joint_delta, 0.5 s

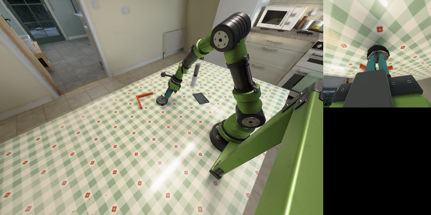R joints -25 31 -38 115 49 50 63, 430 24 60, 26 30 -92, -75 66 0, 14. Camera 38 445 547, 50 -47 -73, -69 -73 0

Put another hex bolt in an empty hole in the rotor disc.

R514509511500508501471487
